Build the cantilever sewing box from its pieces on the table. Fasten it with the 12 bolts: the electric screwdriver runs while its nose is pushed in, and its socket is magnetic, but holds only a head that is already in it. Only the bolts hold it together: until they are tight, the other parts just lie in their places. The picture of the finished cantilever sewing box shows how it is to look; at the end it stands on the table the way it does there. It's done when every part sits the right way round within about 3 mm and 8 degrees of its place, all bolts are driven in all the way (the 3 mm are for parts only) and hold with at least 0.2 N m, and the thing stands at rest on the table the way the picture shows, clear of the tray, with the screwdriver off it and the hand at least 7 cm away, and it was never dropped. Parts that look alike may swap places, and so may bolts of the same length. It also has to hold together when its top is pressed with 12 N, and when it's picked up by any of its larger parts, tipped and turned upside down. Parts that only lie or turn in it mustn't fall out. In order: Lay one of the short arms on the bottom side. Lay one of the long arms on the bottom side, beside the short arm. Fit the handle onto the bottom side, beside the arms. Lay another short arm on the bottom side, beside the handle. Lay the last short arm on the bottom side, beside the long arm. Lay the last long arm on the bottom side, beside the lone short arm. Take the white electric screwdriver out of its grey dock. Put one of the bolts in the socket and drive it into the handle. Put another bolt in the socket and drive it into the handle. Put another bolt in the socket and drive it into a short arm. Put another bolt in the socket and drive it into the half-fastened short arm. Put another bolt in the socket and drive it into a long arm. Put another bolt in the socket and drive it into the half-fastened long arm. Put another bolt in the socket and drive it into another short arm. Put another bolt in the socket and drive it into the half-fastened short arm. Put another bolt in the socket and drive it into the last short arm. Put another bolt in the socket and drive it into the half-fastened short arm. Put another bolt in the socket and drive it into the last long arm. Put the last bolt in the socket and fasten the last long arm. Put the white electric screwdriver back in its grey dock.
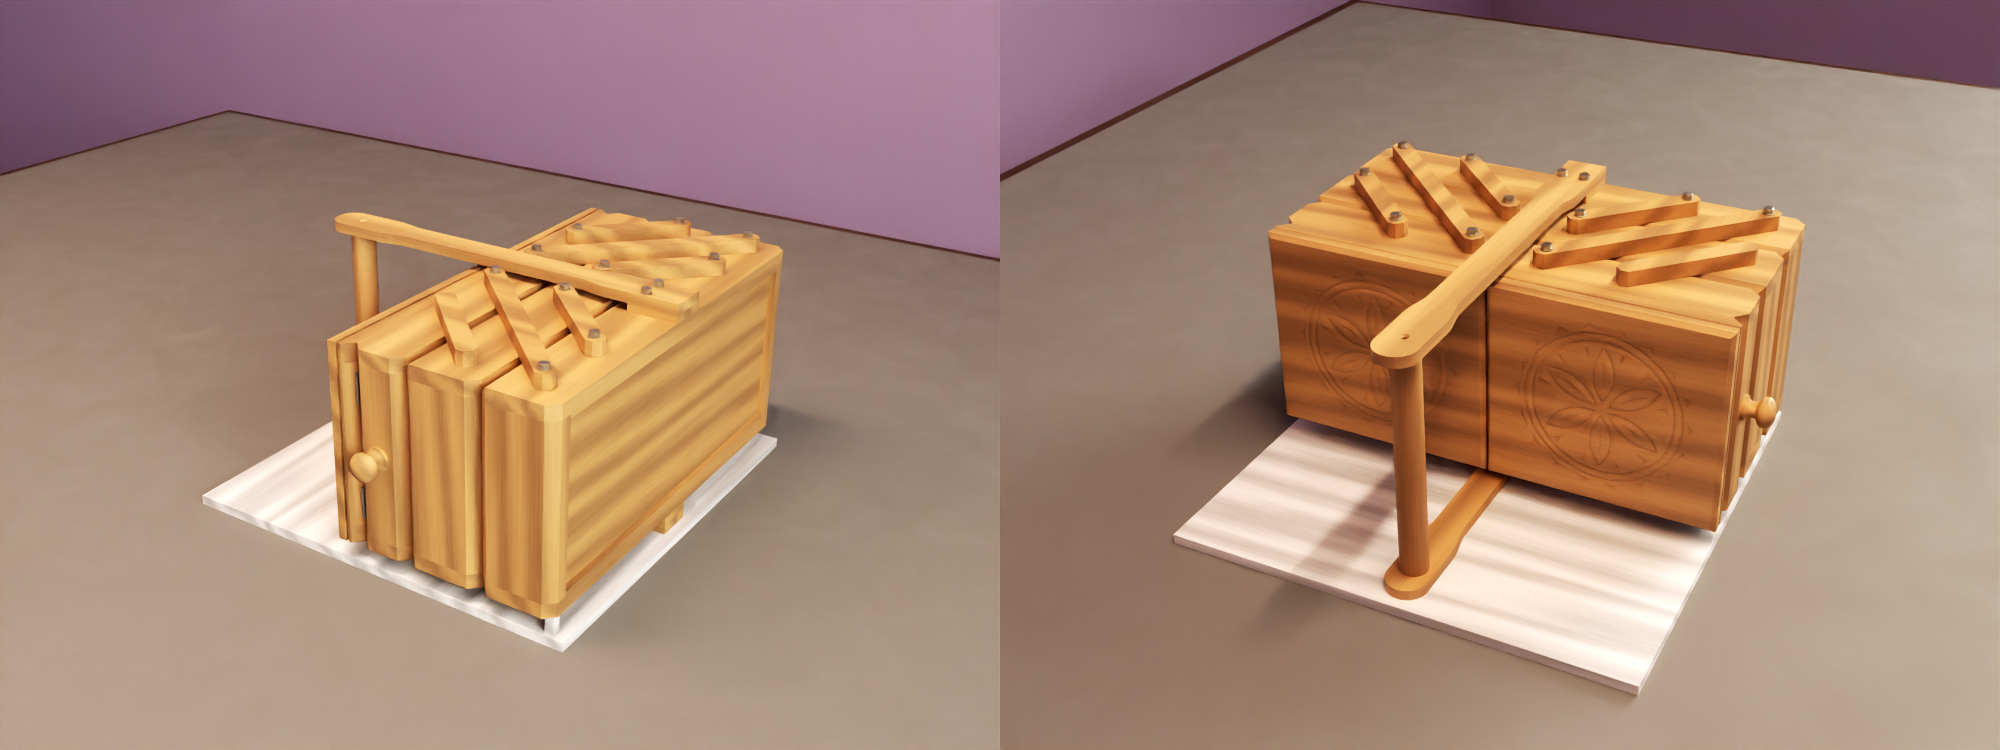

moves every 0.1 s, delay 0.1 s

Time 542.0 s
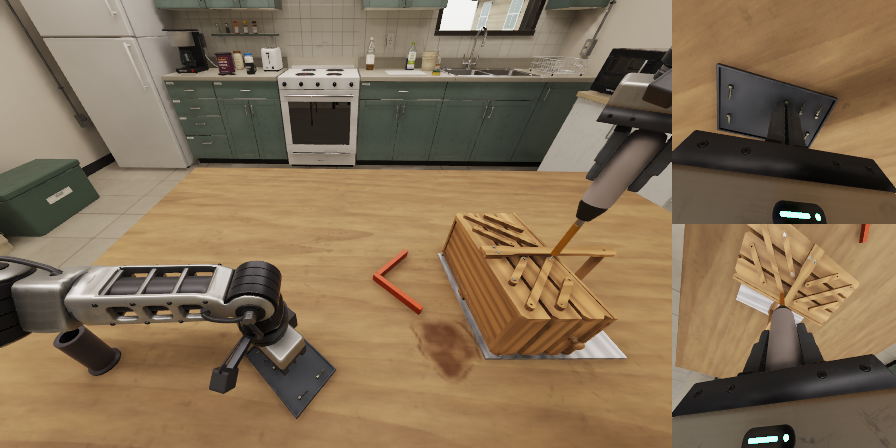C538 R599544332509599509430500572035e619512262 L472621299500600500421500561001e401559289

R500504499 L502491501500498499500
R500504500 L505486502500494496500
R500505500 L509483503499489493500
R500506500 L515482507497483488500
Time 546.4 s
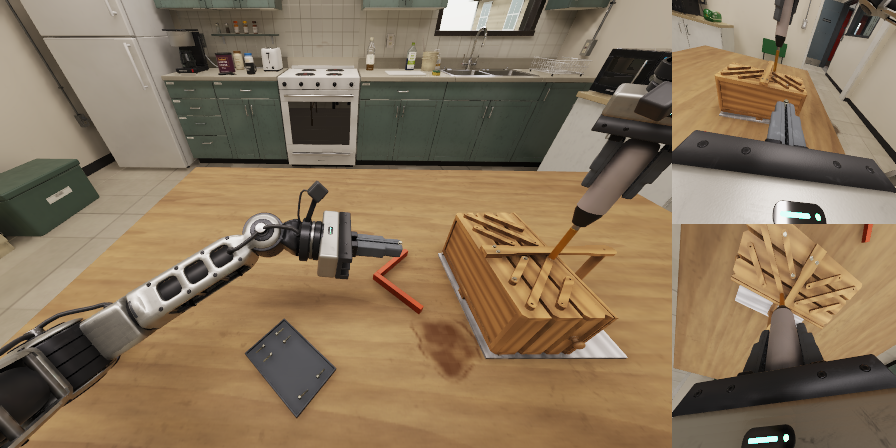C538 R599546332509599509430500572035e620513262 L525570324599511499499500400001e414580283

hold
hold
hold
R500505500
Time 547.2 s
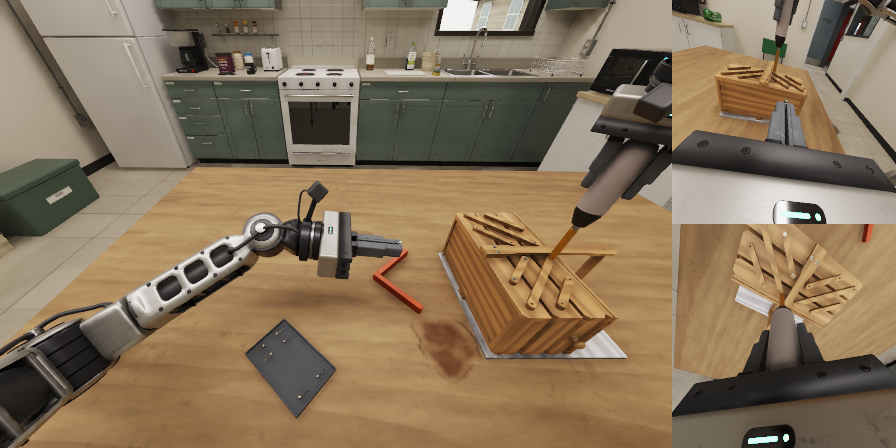C538 R599547332509599509430500572035e620513262 L525570324599511499499500400001e414580283

hold
hold
hold
hold
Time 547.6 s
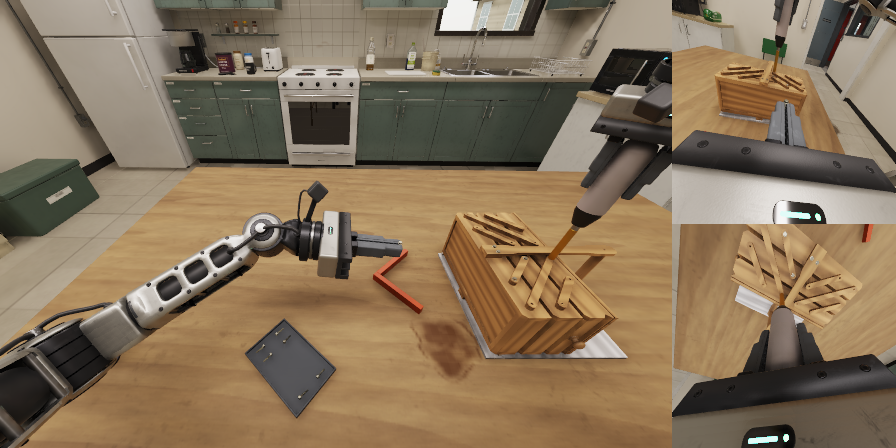C538 R599547332509599509430500572035e620513262 L525570324599511499499500400001e414580283

hold
hold
hold
hold
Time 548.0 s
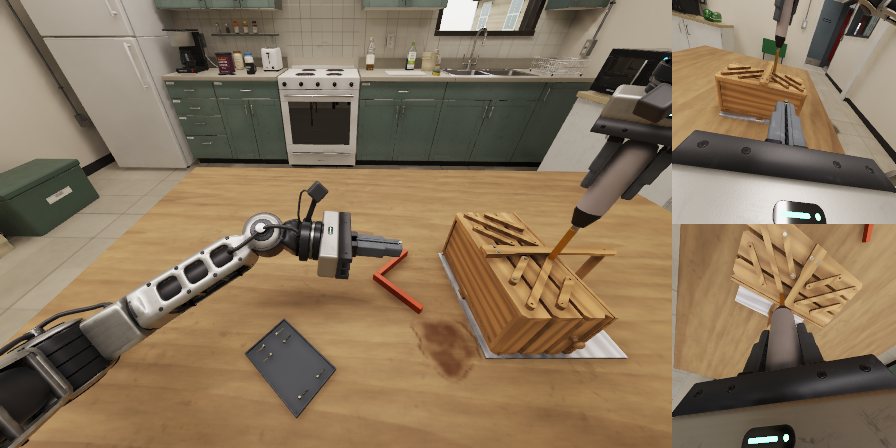C538 R599547332509599509430500572035e620513262 L525570324599511499499500400001e414580283

hold
hold
hold
hold
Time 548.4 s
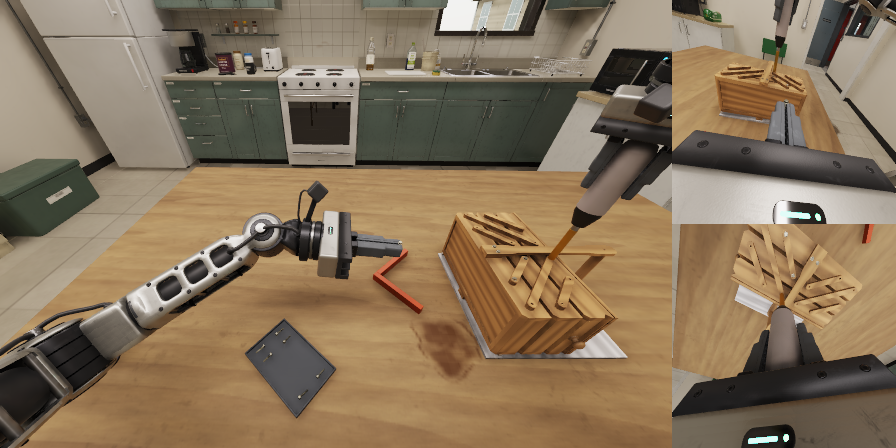C538 R599547332509599509430500572035e620513262 L525570324599511499499500400001e413580283

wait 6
R500503500
R500502500
R500500500
R500497500
R500495500
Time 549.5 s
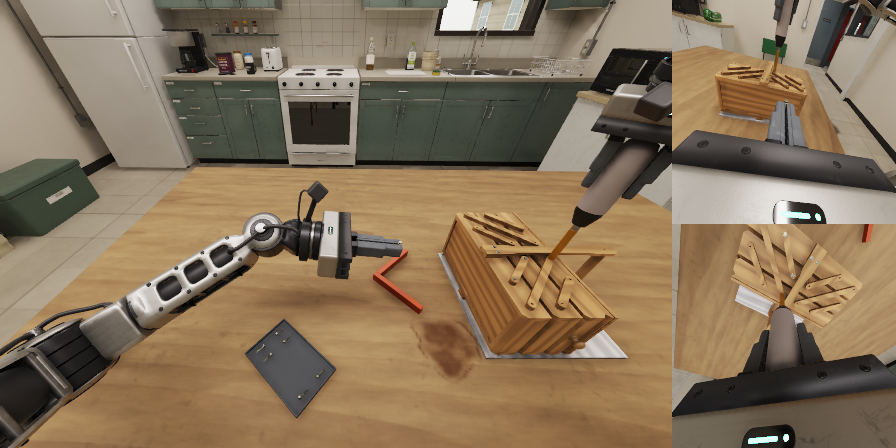C538 R599546332509599509430500572035e619513262 L525570324599511499499500400001e413580283

R497490500e498492501
R493484499
R484481498
R477481498
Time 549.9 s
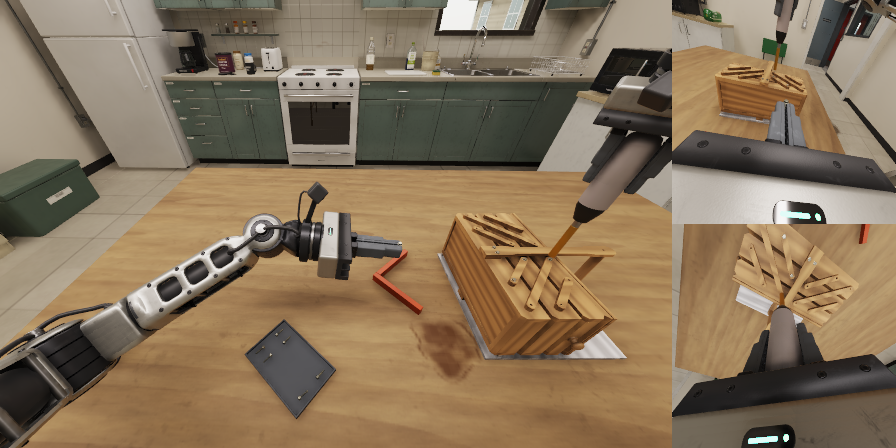C538 R597543331509599509431500572035e618510263 L525571324599511499499500400001e414581282

R467479498
R460478496
R456481496
R454485497e482482514
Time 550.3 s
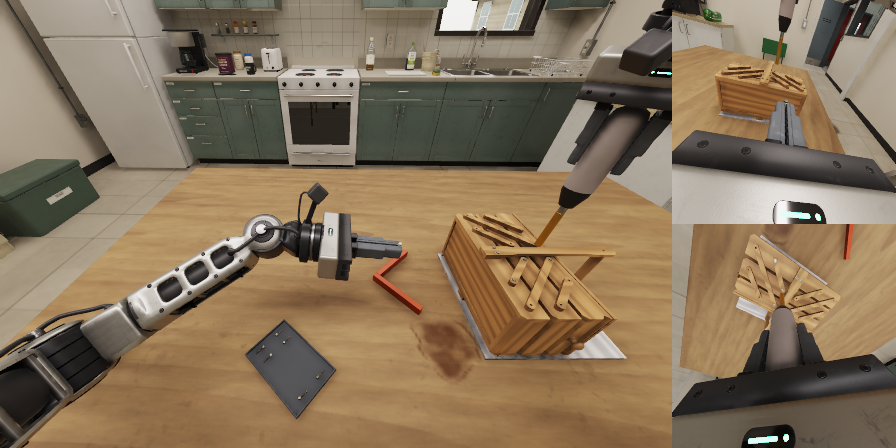C538 R580534330509599509431500572035e613504269 L525571324599511499499500400001e414581282

R452489497
R452491496
R451494497
R450496497e474485516
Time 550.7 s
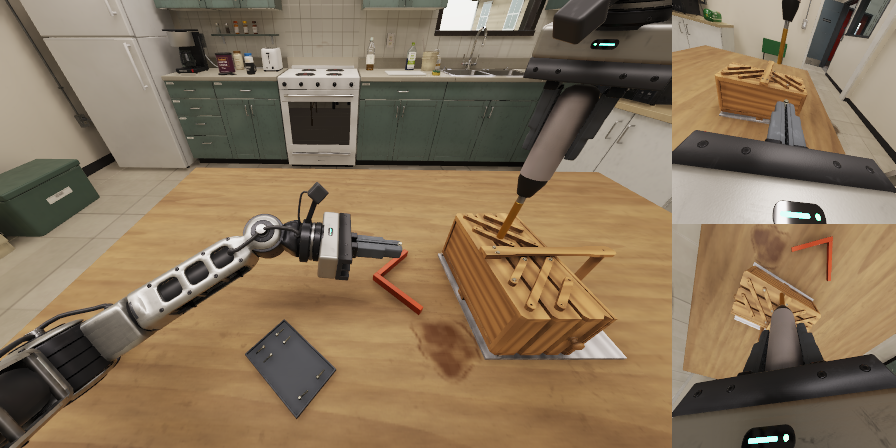C538 R562530329509599509431500572035e604498275 L525571324599511499499500400001e414580282

R449496497
R450495497
R452495497
R455496496
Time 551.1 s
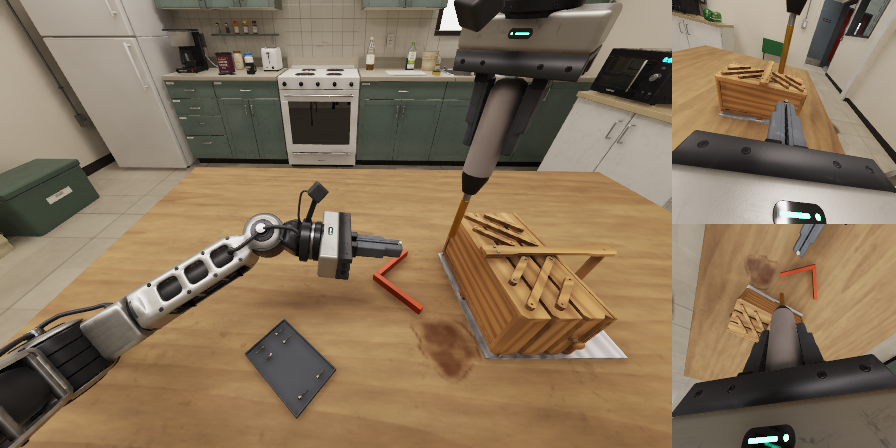C538 R541529327509599509431500572035e591492282 L525571324599511499499500400001e413580283

R463497497e474490509
R473498498
R485498499
R493498499
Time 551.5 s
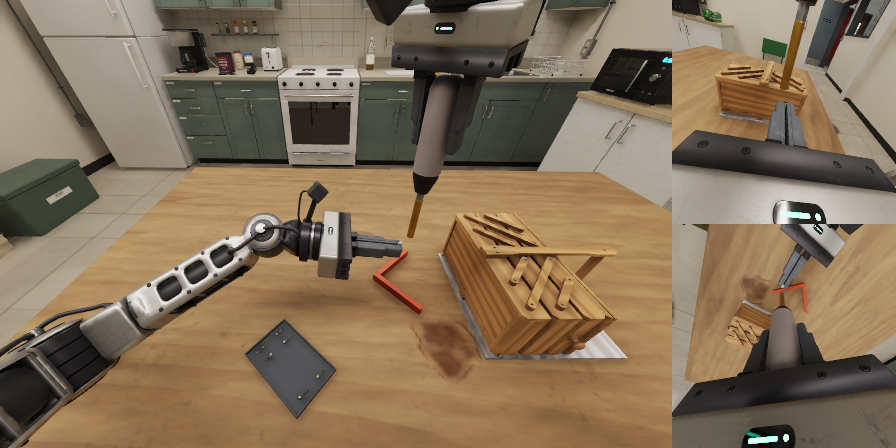C538 R527528326509599509431500572035e582489285 L525571324599511499499500400001e414580283

R497499499
hold
hold
hold
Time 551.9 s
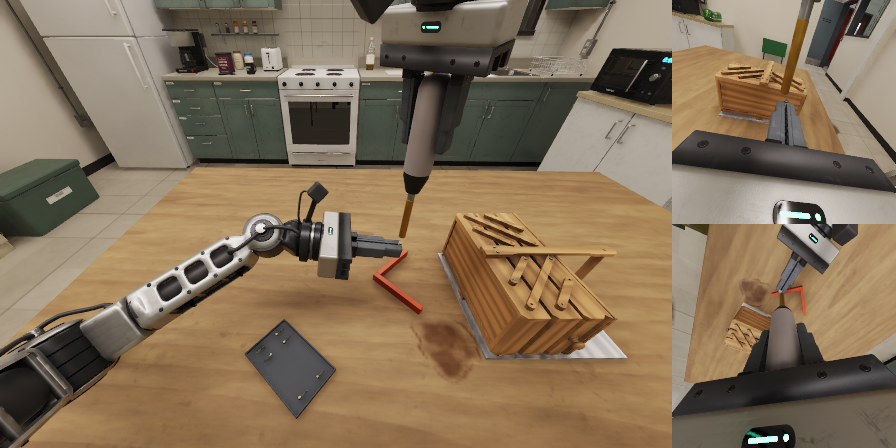C538 R525528326509599509431500572035e582489286 L525571324599511499499500400001e413580282

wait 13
L500499500
L501498501
L501497502
L502496503
L501494502
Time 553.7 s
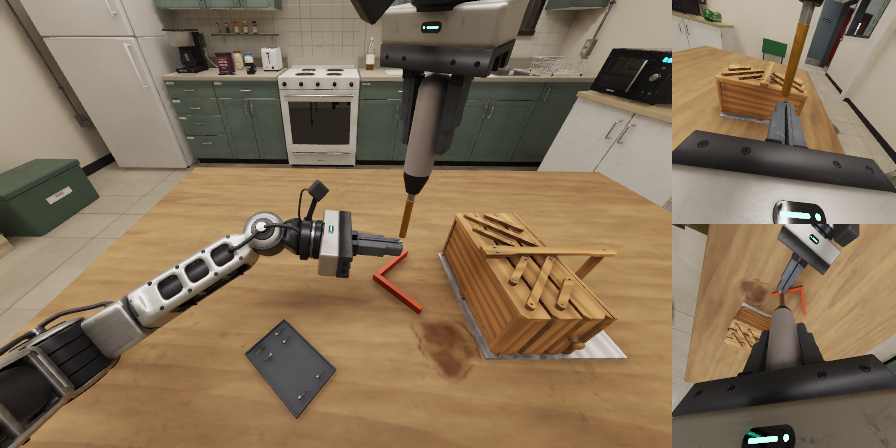C538 R525528326509599509431500572035e582489286 L525570324599511499499500400001e414580283

L500494501
L500494500
L500493500
L500492500
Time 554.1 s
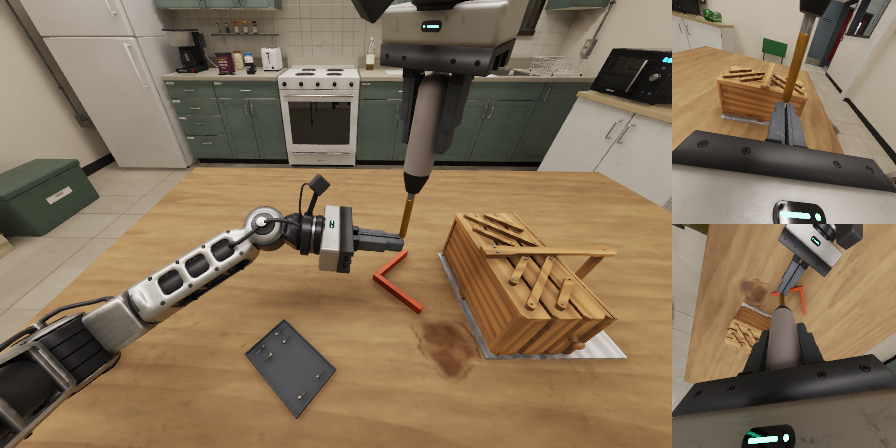C538 R525527326509599509431500572035e582489285 L525568325599512499499500400001e414578285

L500493500
L500494500
hold
hold
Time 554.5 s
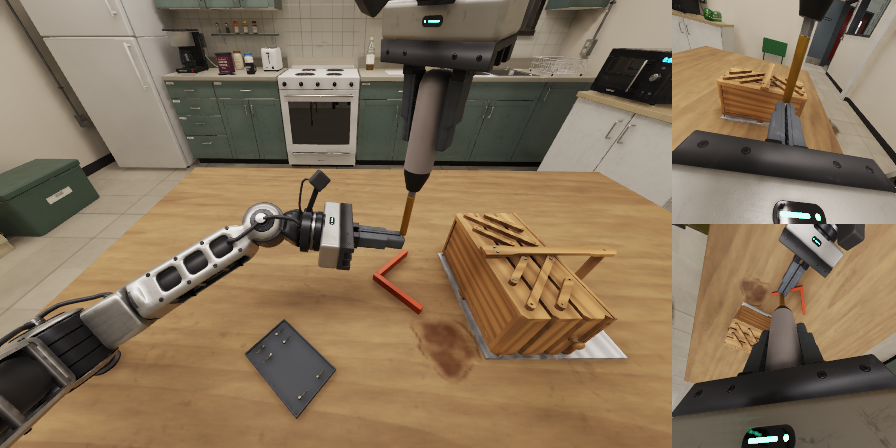C538 R525527326509599509430500572035e581488285 L525566325599512499498500400001e414578285

L500499500
L500500500
L500501500
L500501500
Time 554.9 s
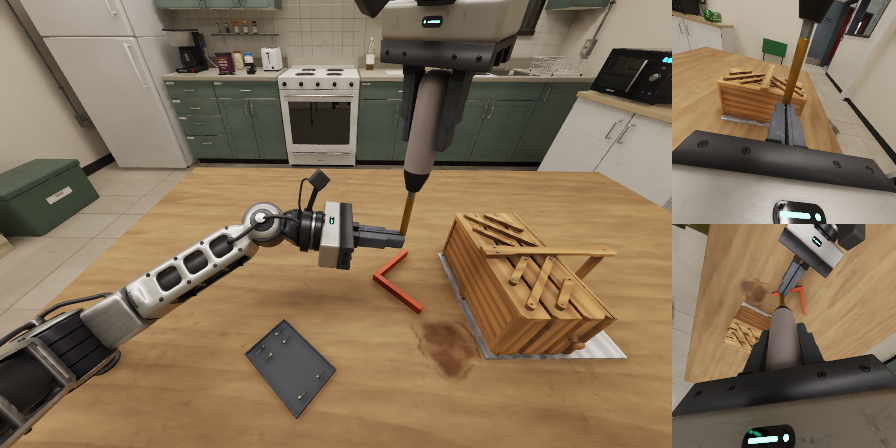C538 R525527326509599509430500572035e581489285 L525567325599512499499500400001e414578285

hold
hold
hold
hold
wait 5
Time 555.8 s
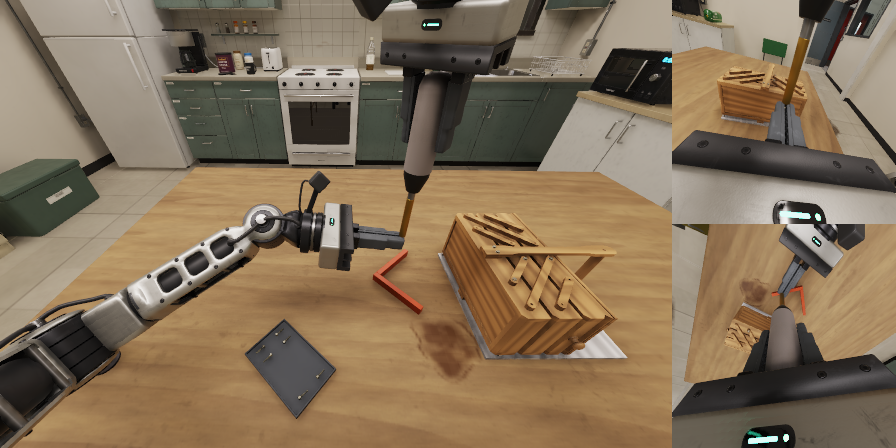C538 R525527326509599509430500572035e582489285 L525567325599512499499500400001e414578285

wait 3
L500499500500500500514
L500499499500500500507
hold
hold
L500501500
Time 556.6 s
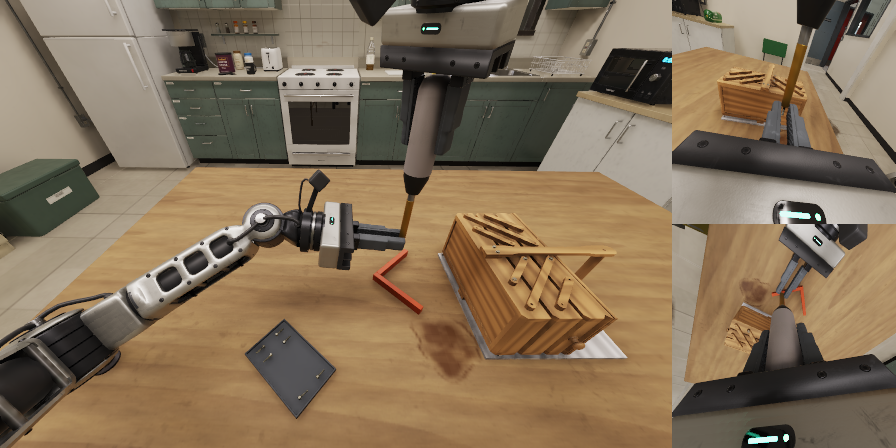C538 R525528326509599509431500572035e582489286 L525567325599512499499500400010e414578285

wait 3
L499502500
L498503500
R502498499 L494505500
R504498498 L488506500501500501500
